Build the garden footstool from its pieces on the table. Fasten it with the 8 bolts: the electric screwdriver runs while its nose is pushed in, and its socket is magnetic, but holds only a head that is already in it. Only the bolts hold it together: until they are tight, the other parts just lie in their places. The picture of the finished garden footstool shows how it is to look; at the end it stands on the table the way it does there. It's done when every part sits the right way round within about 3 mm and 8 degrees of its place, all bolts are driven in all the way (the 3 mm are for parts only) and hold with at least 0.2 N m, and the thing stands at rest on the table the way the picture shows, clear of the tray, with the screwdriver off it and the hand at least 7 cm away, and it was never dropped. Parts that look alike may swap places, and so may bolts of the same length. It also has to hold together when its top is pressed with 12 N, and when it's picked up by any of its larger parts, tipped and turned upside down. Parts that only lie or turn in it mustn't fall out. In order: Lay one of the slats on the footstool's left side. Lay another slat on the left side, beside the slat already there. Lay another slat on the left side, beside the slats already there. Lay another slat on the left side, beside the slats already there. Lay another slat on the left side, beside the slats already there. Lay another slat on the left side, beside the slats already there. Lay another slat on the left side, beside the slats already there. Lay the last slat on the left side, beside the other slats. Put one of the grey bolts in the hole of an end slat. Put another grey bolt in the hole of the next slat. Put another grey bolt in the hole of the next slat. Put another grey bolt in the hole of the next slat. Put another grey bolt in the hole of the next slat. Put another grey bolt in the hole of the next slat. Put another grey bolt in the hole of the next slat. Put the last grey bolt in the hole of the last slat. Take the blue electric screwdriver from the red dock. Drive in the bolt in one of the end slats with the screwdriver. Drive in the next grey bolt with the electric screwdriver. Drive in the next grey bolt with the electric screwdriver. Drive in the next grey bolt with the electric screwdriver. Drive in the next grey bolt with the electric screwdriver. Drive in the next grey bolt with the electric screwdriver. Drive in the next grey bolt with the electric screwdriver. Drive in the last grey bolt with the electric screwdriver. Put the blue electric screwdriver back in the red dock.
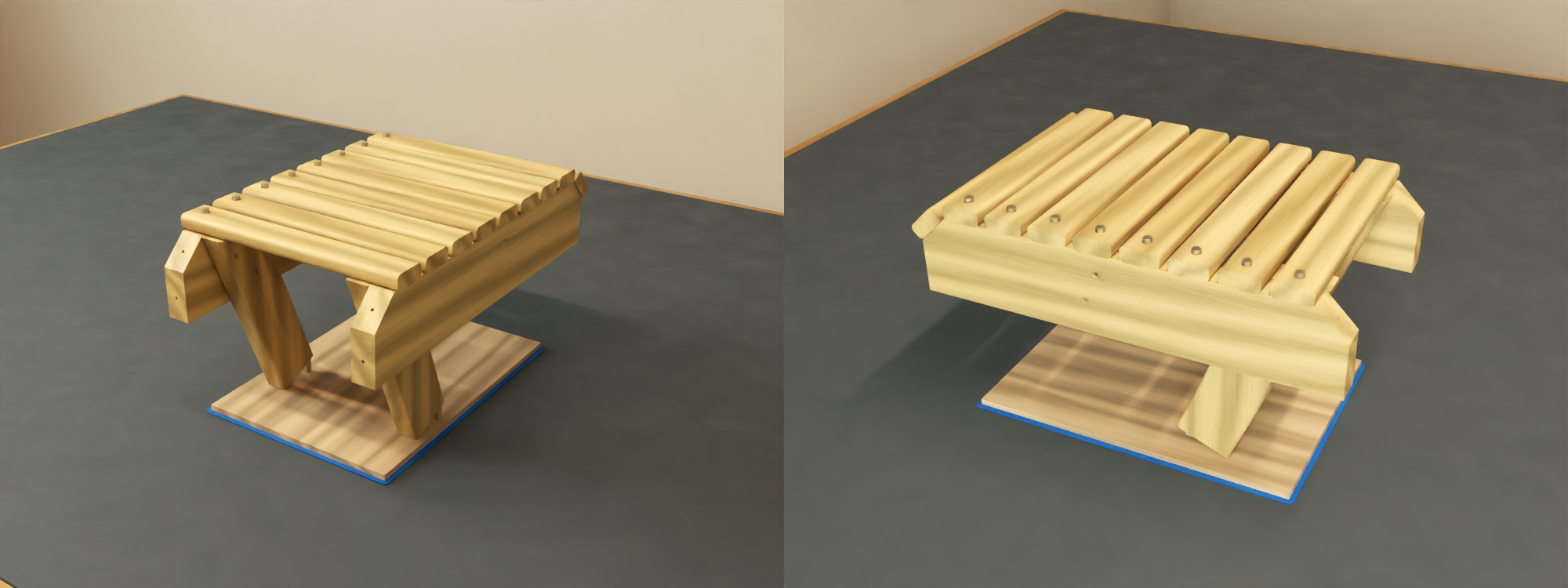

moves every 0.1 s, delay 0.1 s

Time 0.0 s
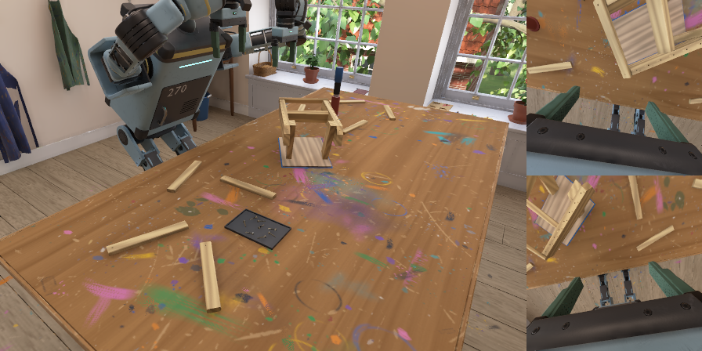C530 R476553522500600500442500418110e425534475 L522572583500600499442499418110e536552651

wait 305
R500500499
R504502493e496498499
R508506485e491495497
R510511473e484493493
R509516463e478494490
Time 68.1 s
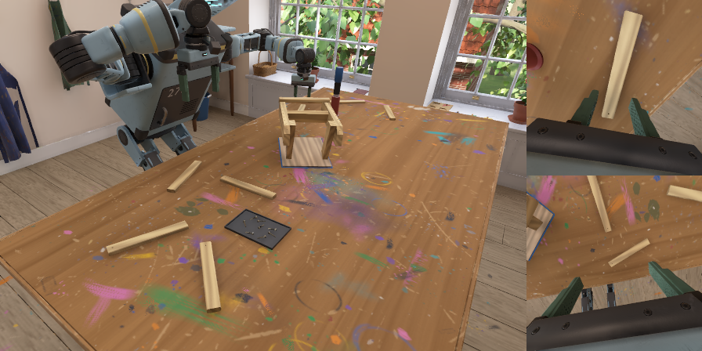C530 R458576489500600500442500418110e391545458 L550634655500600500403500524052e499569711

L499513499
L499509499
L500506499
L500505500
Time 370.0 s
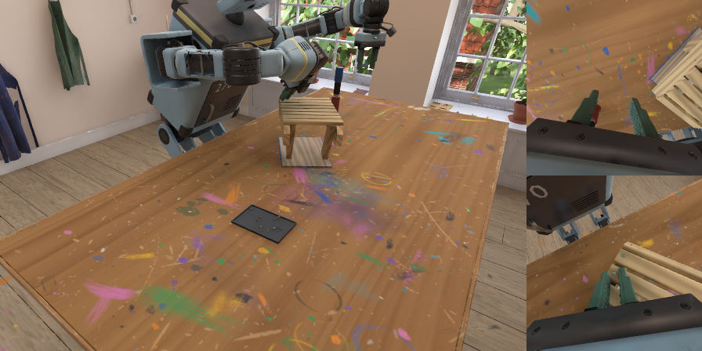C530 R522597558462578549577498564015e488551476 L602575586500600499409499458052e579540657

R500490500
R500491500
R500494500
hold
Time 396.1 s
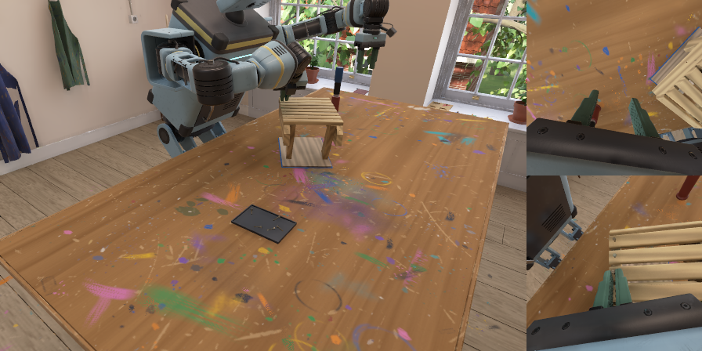C530 R521595549490578562599499517006e471559462 L602576586500600499409499458052e579540657

R501503501
R501502501
hold
R500501500
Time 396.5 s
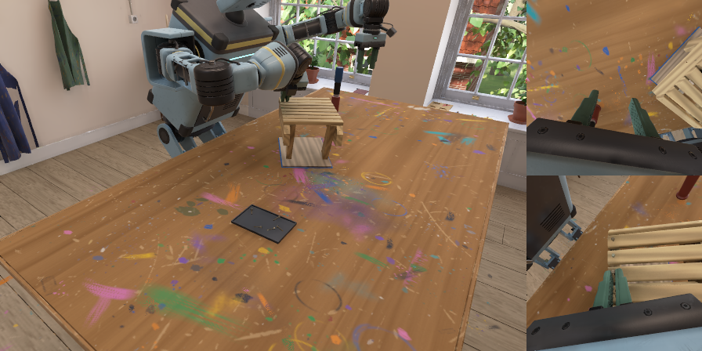C530 R522596549490578562598499517006e472559462 L602576586500600499409499458052e579540657

hold
R500502500
hold
R500502500
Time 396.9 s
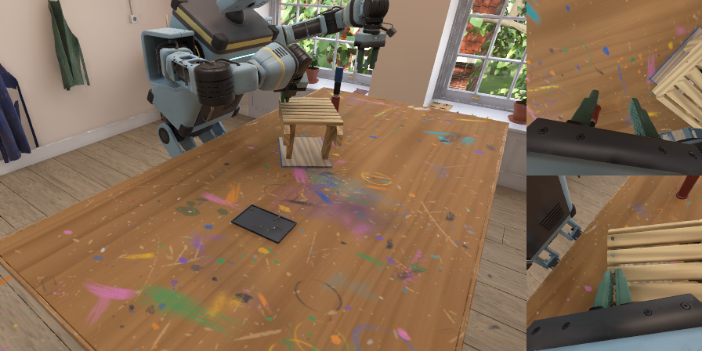C530 R522597549490578562598499517006e471560462 L602576586500600499409499458052e579540657

R500500500
hold
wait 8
R500499500
hold
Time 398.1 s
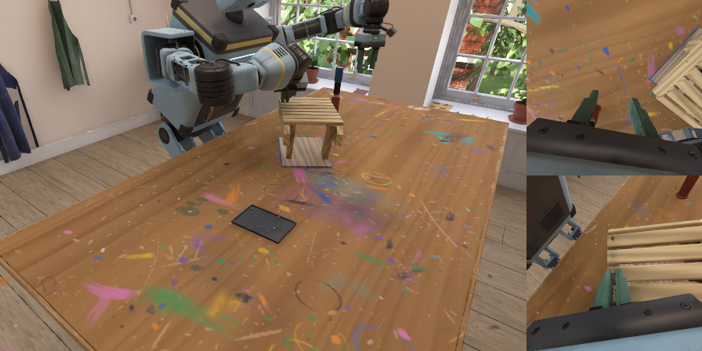C530 R522597549490578562598499517006e471559462 L602576586500600499409499458052e579540657

hold
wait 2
R500501500
hold
R499502500
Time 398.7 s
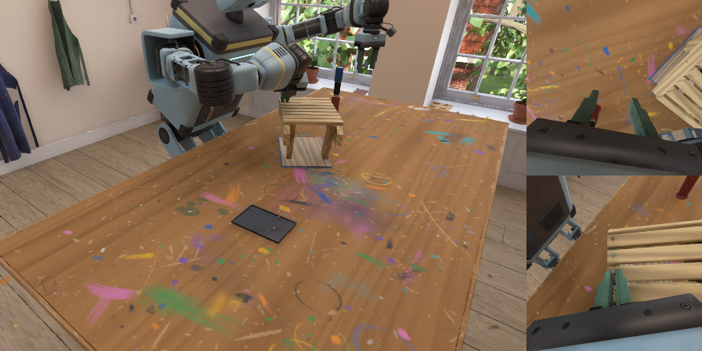C530 R522597549490578562598499517006e471560462 L602576586500600499409499458052e579540657

hold
R500500500
hold
hold
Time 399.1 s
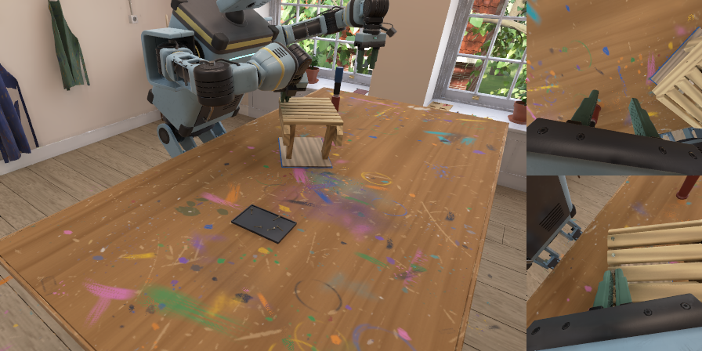C530 R522597549490578562598499517006e471560462 L602576586500600499409499458052e579540657

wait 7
R500499499
hold
R499499499
hold
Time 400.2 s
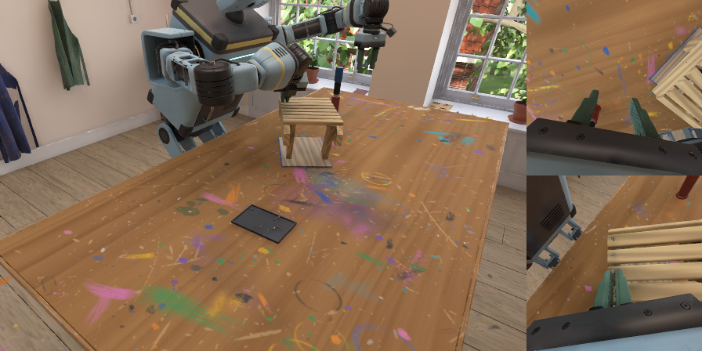C530 R521596549490578562598499517006e471559462 L602576586500600499409499458052e579540657

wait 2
R500501500
R500502501
hold
R501502500
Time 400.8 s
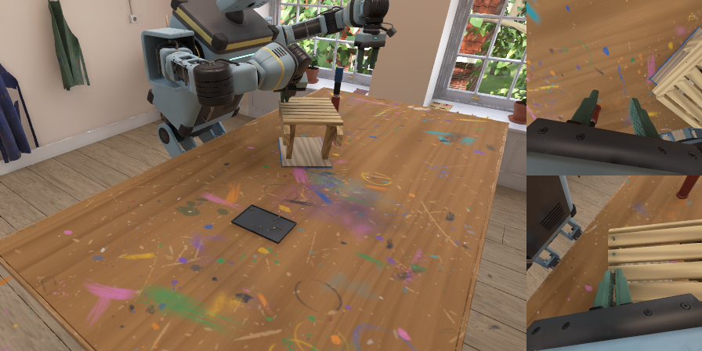C530 R521597549490578562598499517006e471560462 L602576586500600499409499458052e579540657

R501503500
R500503500
R500502500
R500502500
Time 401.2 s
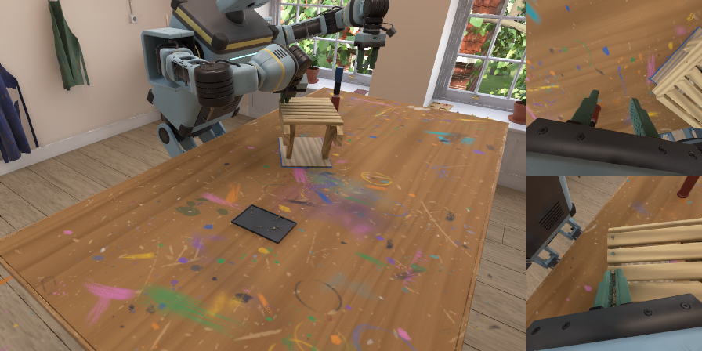C530 R521598549490578562598499517006e471560462 L602576586500600499409499458052e579540657

hold
hold
hold
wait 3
R500500500500500500514
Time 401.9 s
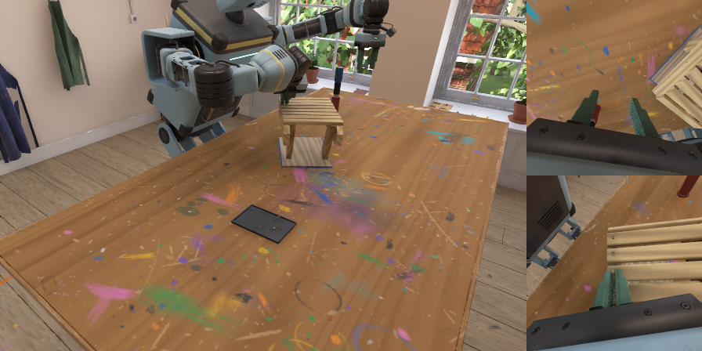C530 R521598549490578562598499517006e471560462 L602576586500600499409499458052e579540657

R500500500500500500509
hold
hold
hold
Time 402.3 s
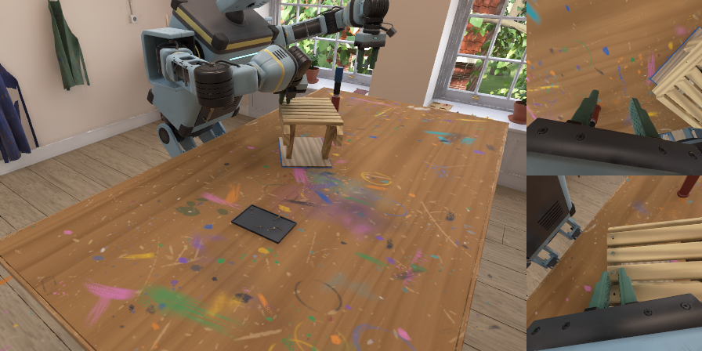C530 R521598549490578562598499517015e471560462 L602576586500600499409499458052e579540657

R500498500
R500496500
R500493500
R500491500
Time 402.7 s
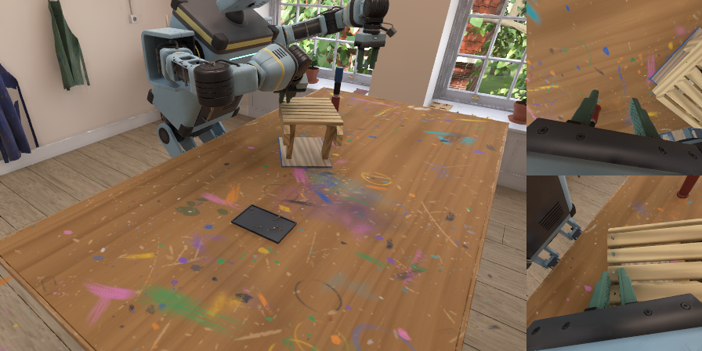C530 R521596549490578562599499517015e471560462 L602576586500600499409499458052e579540657

R501491500
R501492500
R500495500
hold
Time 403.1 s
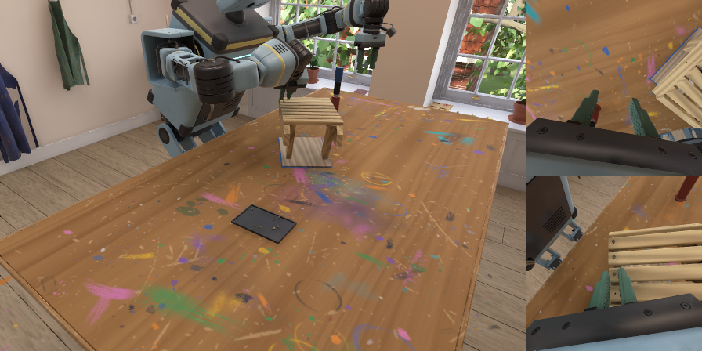C530 R522593549490578562599499517015e471558462 L602576586500600499409499458052e579540657

hold
hold
hold
hold
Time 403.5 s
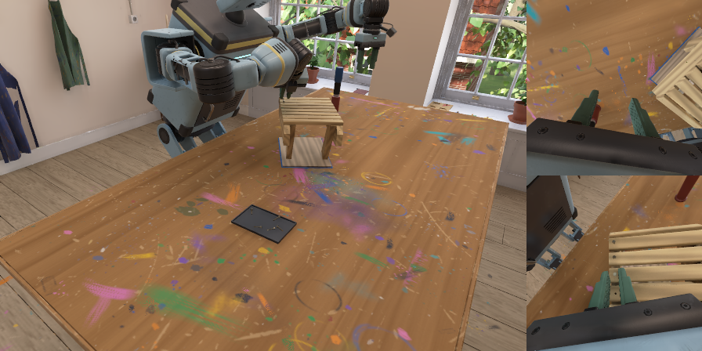C530 R522593549490578562598499517015e471558462 L602576586500600499409499458052e579540657

hold
hold
hold
hold
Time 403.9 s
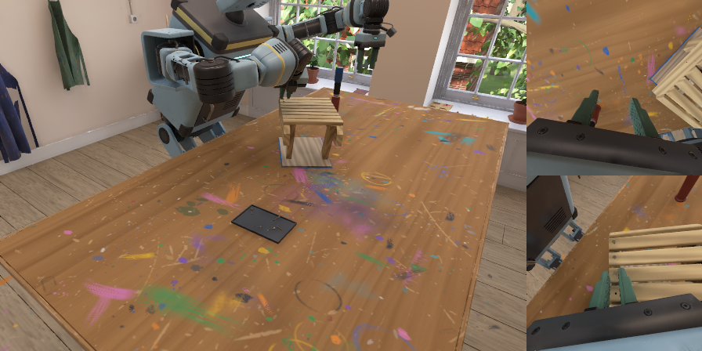C530 R522593549490578562598499517015e471558462 L602576586500600499409499458052e579540657

hold
hold
hold
hold
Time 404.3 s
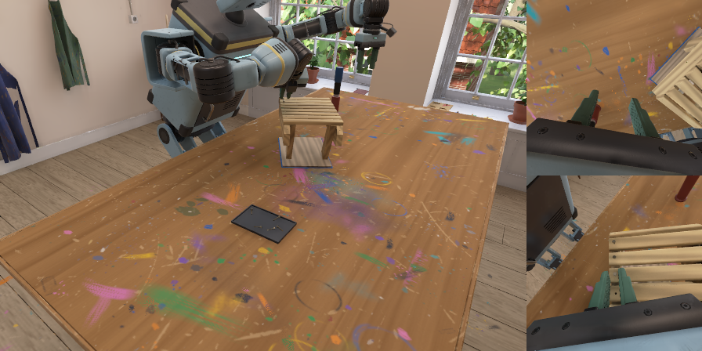C530 R522593549490578562598499517015e471558462 L602576586500600499409499458052e579540657

hold
hold
hold
hold
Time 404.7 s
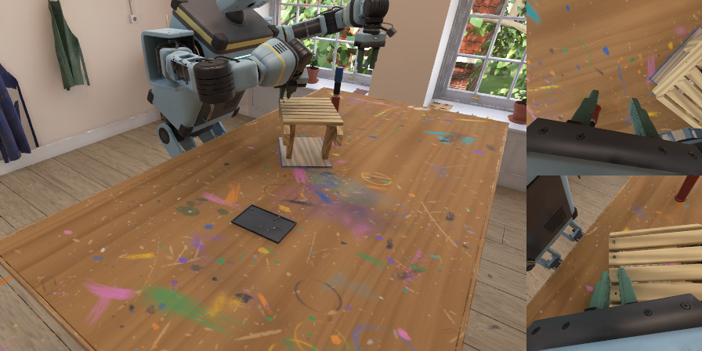C530 R522593549490578562598499517015e471558462 L602576586500600499409499458052e579540657

hold
hold
hold
hold
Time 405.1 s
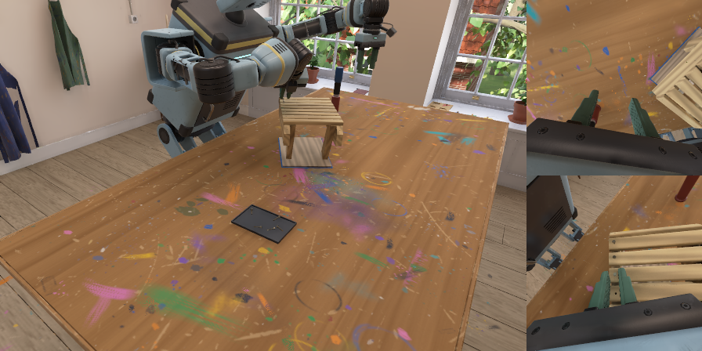C530 R522593549490578562598499517015e471558462 L602576586500600499409499458052e579540657

hold
hold
hold
hold
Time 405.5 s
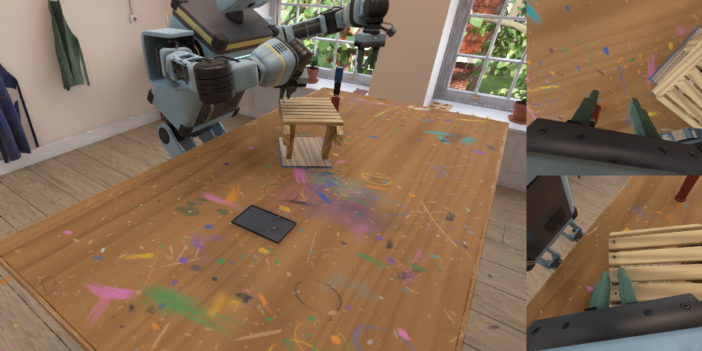C530 R522593549490578562598499517015e471558462 L602576586500600499409499458052e579540657

hold
hold
hold
hold
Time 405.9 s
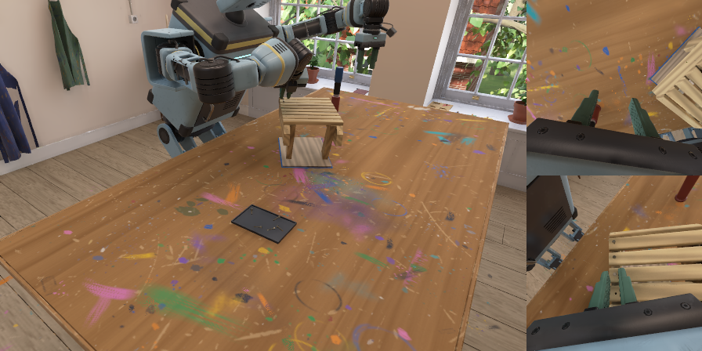C530 R522593549490578562598499517015e471558462 L602576586500600499409499458052e579540657

hold
hold
hold
hold
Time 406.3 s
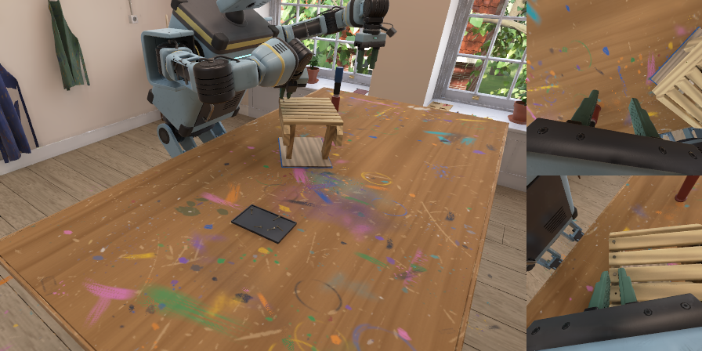C530 R522593549490578562598499517015e471558462 L602576586500600499409499458052e579540657

hold
hold
hold
hold
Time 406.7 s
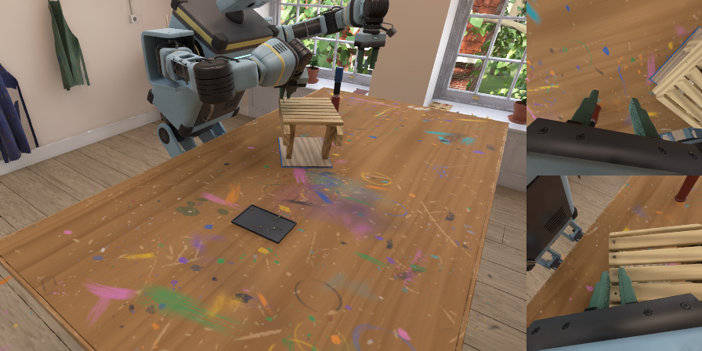C530 R522593549490578562598499517015e471558462 L602576586500600499409499458052e579540657

hold
hold
hold
hold
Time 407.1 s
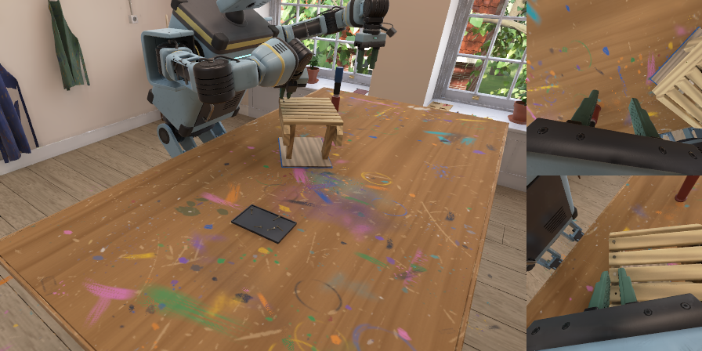C530 R522593549490578562598499517015e471558462 L602576586500600499409499458052e579540657

hold
hold
hold
hold
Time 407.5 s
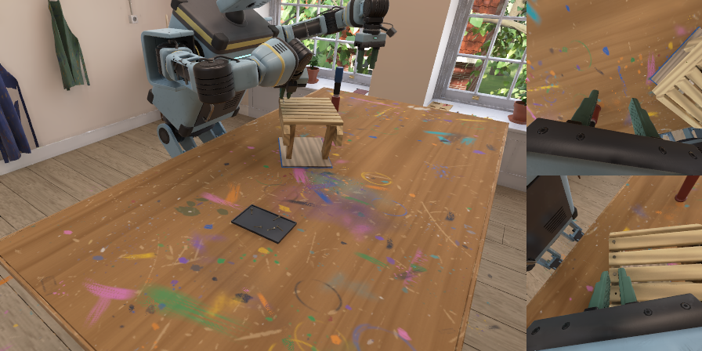C530 R522593549490578562598499517015e471558462 L602576586500600499409499458052e579540657

hold
hold
hold
hold
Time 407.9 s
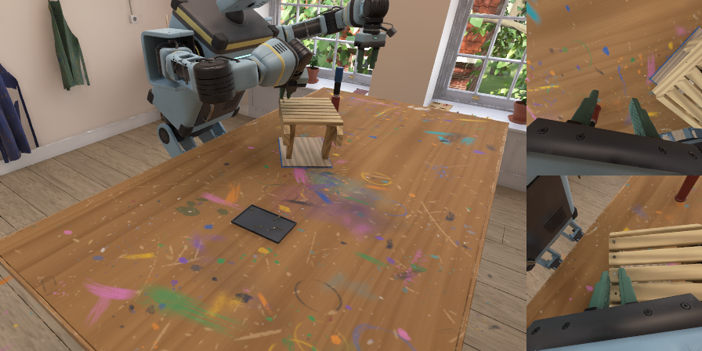C530 R522593549490578562598499517015e471558462 L602576586500600499409499458052e579540657

hold
hold
hold
hold
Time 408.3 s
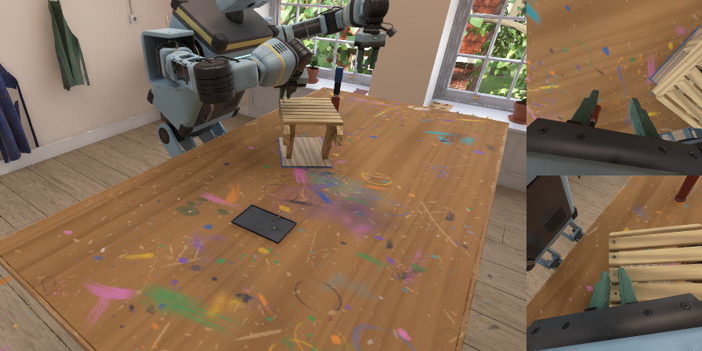C530 R522593549490578562598499517015e471558462 L602576586500600499409499458052e579540657

hold
R500499499 L501499501
R499493494499501501500 L503496505
R498486486498502502529 L507493510
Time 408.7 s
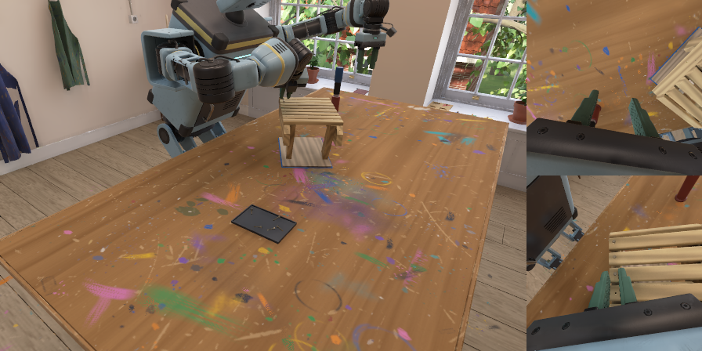C530 R521592548490578561599500517015e471557462 L603575587500600499409499458052e579540657

R496482473497505503500 L512495518
R494482460495508505500 L517499523
R494486452493510506500 L518503524
R494493449492511507500 L517504523
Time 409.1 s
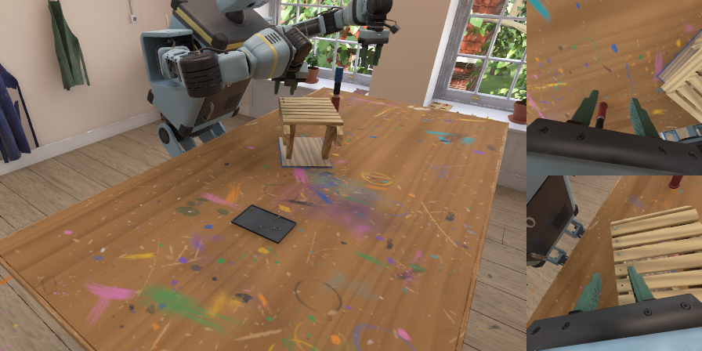C530 R519585532491582557600507506044e462552458 L609574596500600499409499458052e578542663

R494501448492512508500 L514504519
R494508447491514508500 L510503513
R495514448490515507500 L505502506
R496518450490515507500 L502501502
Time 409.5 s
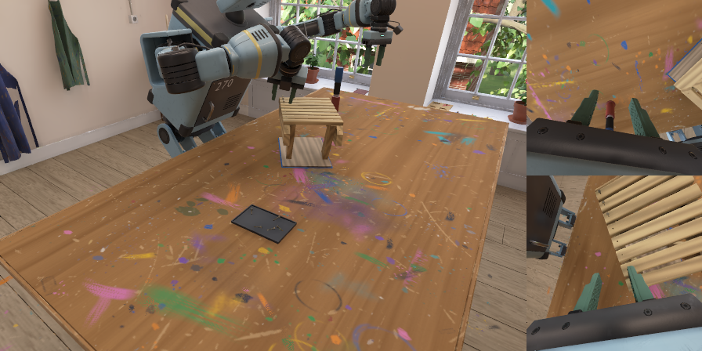C530 R517587509493588547597517483044e451550454 L613576602500600499409499458052e577543666

R496521450490516507500
R496522449490517506500e482499496
R495522449490517506500
R495522451490517505500
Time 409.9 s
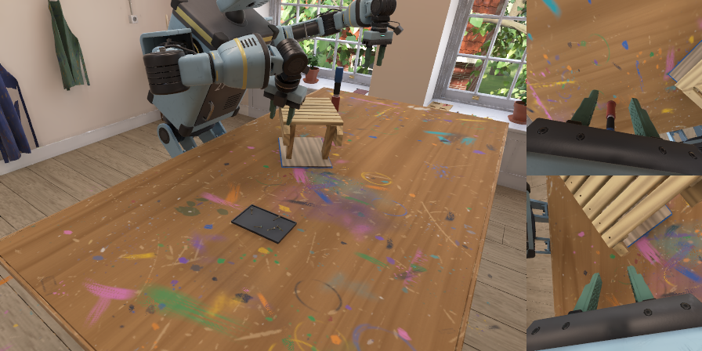C530 R515596487494593536587522457044e443550452 L614575602500600499409499458052e577543666

R496524452490518505500
R497523452490518504500
R496523453490518503500
R496524454490518503500
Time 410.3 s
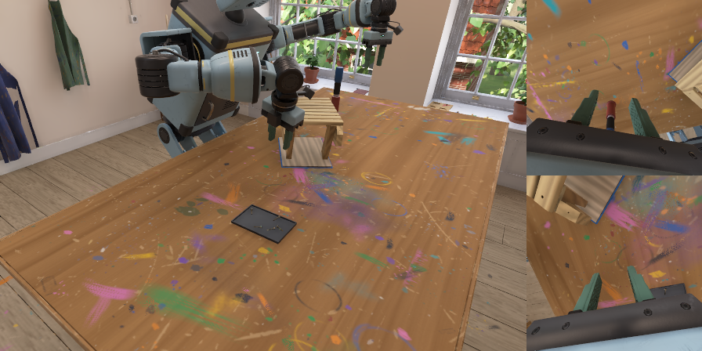C530 R514607466496597524571519432044e439553451 L614576602500600499409499458052e577543666

R496524454490518502500
R496524454491517501500
R495524453492516501500
R495523453492516501500e500504500
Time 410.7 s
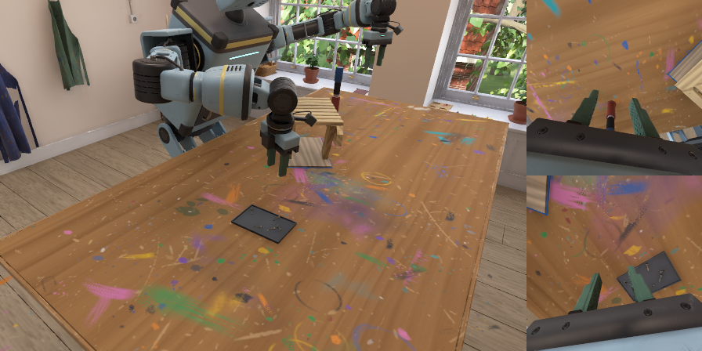C530 R512617445498599512550511414044e437556451 L614576602500600499409499458052e577543666

R495525454492515500500
R496527456493514499500 L500500500
R496528462494511499500
R497526469495508499500
